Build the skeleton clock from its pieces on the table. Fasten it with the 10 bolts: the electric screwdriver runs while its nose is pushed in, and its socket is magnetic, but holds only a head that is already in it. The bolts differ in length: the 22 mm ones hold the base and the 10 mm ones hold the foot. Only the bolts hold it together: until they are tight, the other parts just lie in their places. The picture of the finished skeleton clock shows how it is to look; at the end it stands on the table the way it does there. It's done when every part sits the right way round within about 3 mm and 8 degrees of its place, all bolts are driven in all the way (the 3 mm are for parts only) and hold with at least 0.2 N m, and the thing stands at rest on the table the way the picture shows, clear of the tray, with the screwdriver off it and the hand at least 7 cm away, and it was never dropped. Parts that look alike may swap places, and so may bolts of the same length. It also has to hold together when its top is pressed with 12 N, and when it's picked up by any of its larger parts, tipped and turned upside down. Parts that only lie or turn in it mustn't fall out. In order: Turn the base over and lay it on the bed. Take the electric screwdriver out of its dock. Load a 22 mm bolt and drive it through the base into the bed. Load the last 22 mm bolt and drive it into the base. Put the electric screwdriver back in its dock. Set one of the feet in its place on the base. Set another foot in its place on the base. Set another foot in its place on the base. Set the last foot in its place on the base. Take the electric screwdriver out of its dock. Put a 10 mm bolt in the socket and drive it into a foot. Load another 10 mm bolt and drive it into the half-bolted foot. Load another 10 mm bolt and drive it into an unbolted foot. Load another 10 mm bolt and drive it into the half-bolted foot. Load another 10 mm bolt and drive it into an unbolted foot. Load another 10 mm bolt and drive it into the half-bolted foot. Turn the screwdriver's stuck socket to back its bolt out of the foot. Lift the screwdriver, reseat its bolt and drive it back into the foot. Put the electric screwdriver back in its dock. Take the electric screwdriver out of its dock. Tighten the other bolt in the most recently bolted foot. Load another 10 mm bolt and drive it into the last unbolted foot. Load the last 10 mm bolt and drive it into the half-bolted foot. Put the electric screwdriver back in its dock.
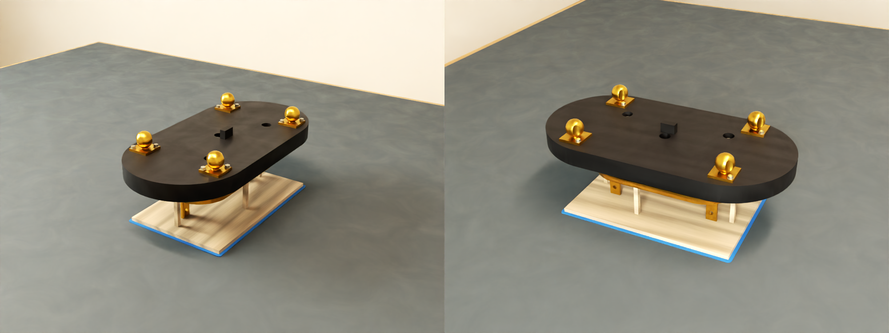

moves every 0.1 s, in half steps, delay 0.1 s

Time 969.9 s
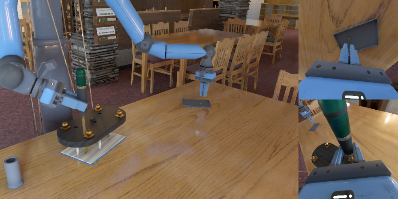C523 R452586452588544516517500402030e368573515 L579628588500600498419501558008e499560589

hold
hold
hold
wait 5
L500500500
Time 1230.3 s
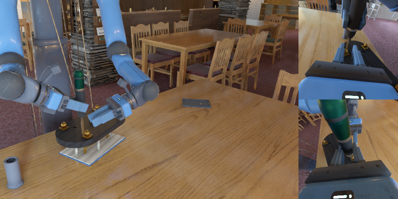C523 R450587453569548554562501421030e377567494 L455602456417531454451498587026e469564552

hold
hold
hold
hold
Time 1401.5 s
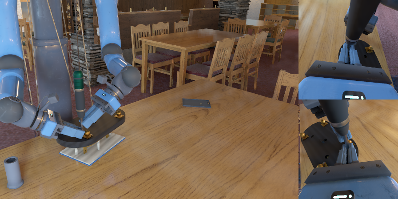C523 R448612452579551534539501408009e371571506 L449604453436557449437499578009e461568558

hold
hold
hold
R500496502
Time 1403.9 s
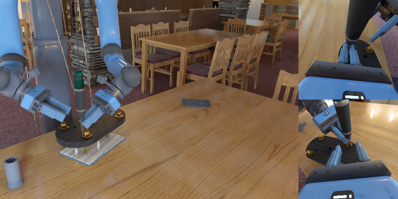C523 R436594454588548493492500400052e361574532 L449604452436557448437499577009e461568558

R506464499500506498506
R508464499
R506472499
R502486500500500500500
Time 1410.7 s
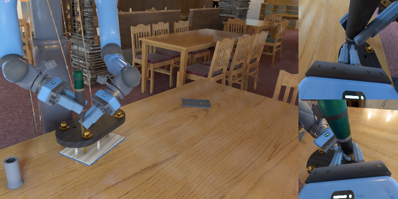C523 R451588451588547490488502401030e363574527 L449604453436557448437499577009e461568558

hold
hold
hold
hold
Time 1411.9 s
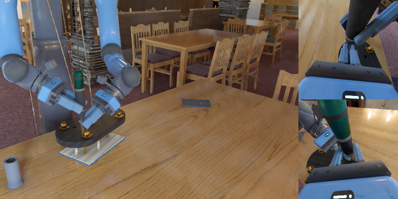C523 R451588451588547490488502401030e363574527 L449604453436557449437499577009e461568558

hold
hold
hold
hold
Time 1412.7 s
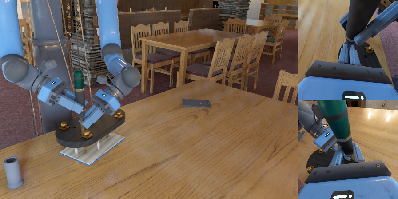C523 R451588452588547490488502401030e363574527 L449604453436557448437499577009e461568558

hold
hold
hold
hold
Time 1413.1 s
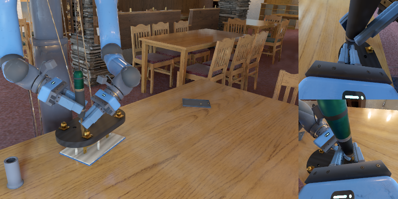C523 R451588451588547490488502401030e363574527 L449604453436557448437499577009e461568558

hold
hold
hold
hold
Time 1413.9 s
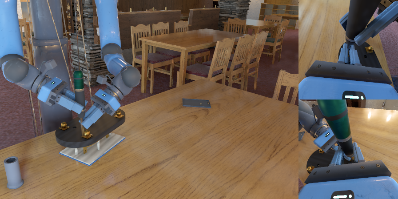C523 R451588452588547490488502401030e363574527 L449604453436557449437499577009e461568558

hold
hold
hold
hold
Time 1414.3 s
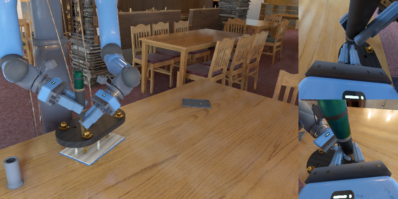C523 R451588451588547490488502401030e363574527 L449604453436557449437499577009e461568558

hold
hold
hold
hold
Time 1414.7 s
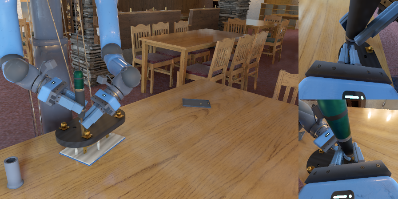C523 R451588451588547490488502401030e363574527 L449604453436557449437499577009e461568558

hold
hold
hold
hold
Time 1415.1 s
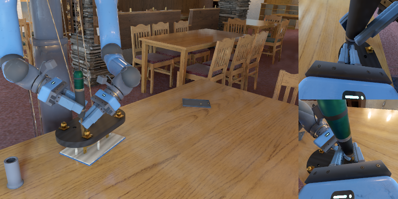C523 R451588451588547490488502401030e363574527 L449604453436557449437499577009e461568558

hold
hold
hold
hold
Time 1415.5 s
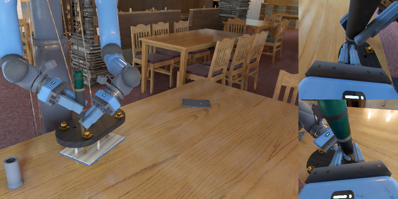C523 R451588451588547490488502401030e363574527 L449604453436557449437499577009e461568558

hold
hold
hold
hold
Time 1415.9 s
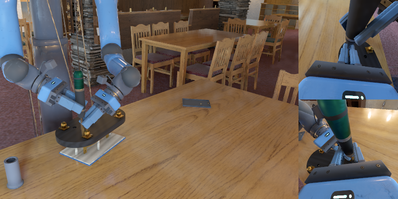C523 R451588451588547490488502401030e363574527 L449604453436557449437499577009e461568558

hold
L500502502500500498514
L500502502500500498513
hold
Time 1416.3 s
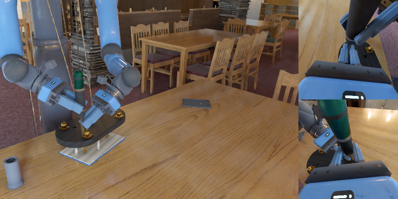C523 R451588451588547490488502401030e363574527 L449604453436557449437498577009e461568558

hold
L500500500498502500500
L496500501495506505500
L496498499493508509500
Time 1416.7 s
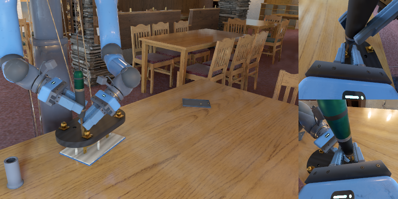C523 R451588451588547490487502401030e363574527 L449605453435556449438499578022e461568558

L495498497492510511500
L493498495490510514500
L491498497490510514500
L493498497490512514500
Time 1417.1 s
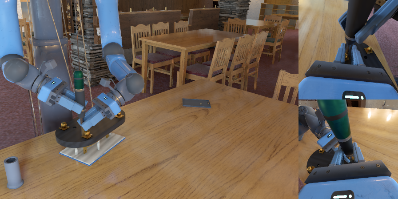C523 R451588451588547490487502401030e363574527 L447604452427546450443499582022e463567556

L491502497492512513500
L489504496494512511500
L487504496495512509500
L487502496497510507500
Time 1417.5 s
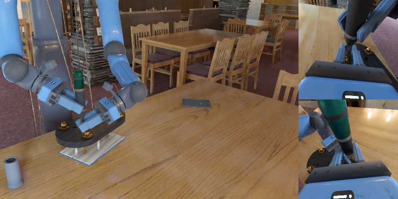C523 R451588451588547490487502401030e363574527 L445605451419537455451500587022e465564550

L485504496497510507500
L486504498497510507500
L487502496497510507500
L490504498497508505500
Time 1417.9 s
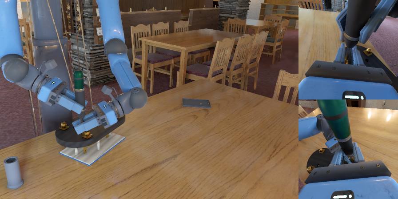C523 R451588451588547490487502401030e363574527 L442606450414531460458499591022e467560544

L494502499
hold
L498498502500500500478
hold
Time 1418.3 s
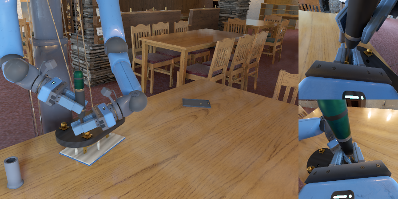C523 R451588451588547490488503401030e363574527 L441606449412529462460500592022e468558540

L500500500
hold
hold
hold
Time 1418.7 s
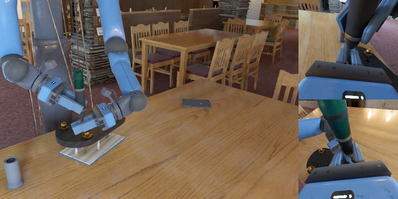C523 R451588452588547490487502401030e363574527 L441606449412529462460499592014e468558540

hold
hold
hold
hold
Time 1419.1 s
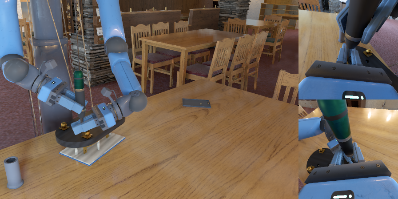C523 R451588452588547490488502401030e363574527 L441606449412529462460499592014e468558540

hold
hold
hold
hold
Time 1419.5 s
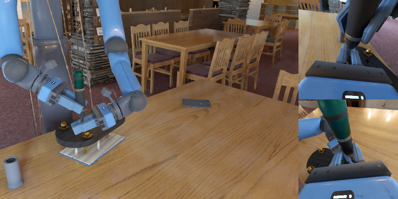C523 R451588451588547490488502401030e363574527 L441606449412529462460499592014e468558540

hold
hold
hold
hold
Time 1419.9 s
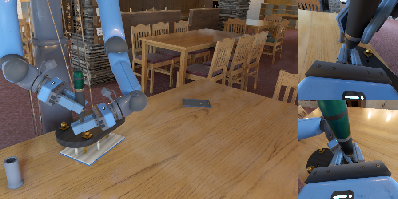C523 R451588451588547490488502401030e363574527 L441606449412529462460499592014e468558540

hold
hold
hold
hold
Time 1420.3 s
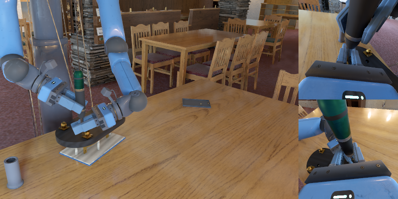C523 R451588451588547490487502401030e363574527 L441606449412529462460499592014e468558540

hold
hold
hold
hold
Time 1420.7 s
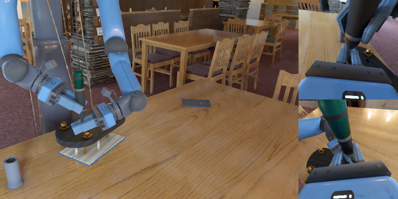C523 R451588452588547490488502401030e363574527 L441606449412529463460499592014e468558540

hold
hold
hold
hold
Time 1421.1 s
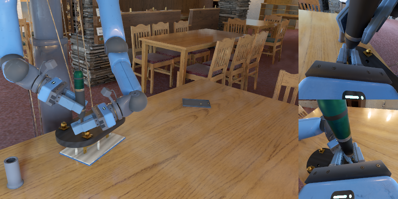C523 R451588451588547490488502401030e363574527 L441606449412529463460499592014e468558540

L500500500
L500502500
L500504502
L500506502
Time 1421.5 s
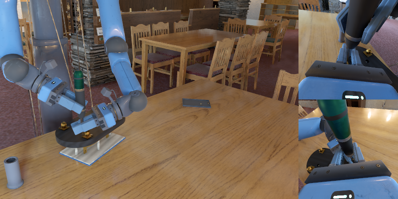C523 R451588452588547490487502401030e363574527 L441606449412529462460499592014e468558540

L500508500
hold
L500510500
hold
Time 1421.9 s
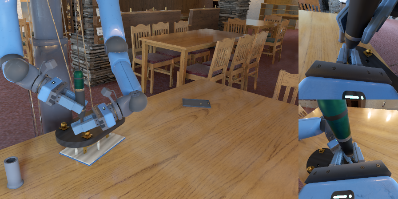C523 R451588452588547490487502401030e363574527 L441606449412529462461499592014e468557540

L500508500
hold
hold
hold
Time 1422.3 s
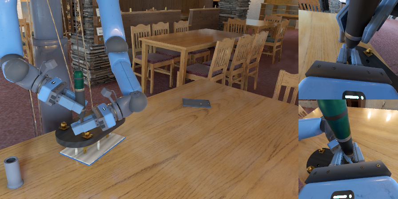C523 R451588452588547490487502401030e363574527 L441607449412529462460499592014e468557540

hold
hold
hold
hold
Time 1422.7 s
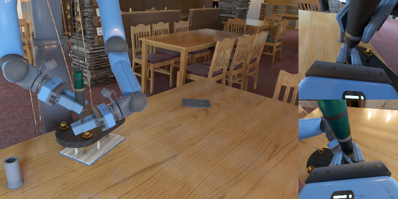C523 R451588452588547490487502401030e363574527 L441607449412529462460499592014e468557540

L500508500
L500510500
hold
L500510500
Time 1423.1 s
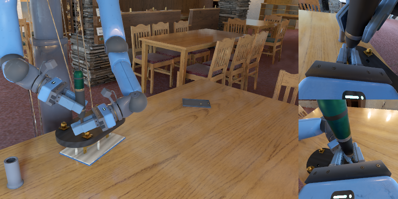C523 R451588452588547490487502401030e363574527 L441607449412529462461499592014e468557540

hold
L500510500
hold
hold
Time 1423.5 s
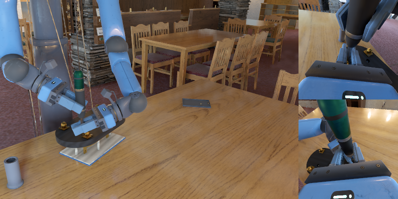C523 R451588452588547490487502401030e363574527 L441607449412529462460499592014e468557539

hold
hold
hold
hold
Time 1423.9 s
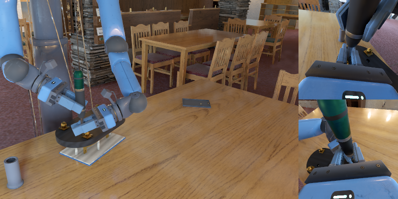C523 R451588452588547490487502401030e363574527 L441607449412529462461499592014e469557539

hold
hold
L500506500
L502504500
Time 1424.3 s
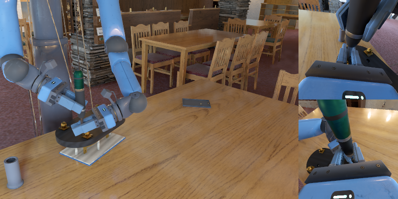C523 R451588452588547490487502401030e363574527 L441607449412529462460499592014e469557539

L502500500
L502498500
L502494500
L502492500
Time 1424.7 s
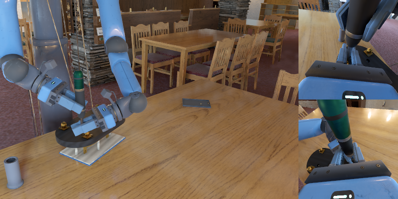C523 R451588451588547490488502401030e363574527 L441607449412529463460499592014e468557540

L502488500
hold
hold
hold
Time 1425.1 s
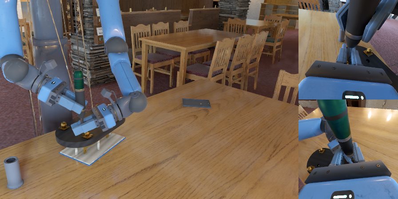C523 R451588451588547490488503401030e363574527 L441607449412530463460498592014e468558540

hold
hold
hold
hold
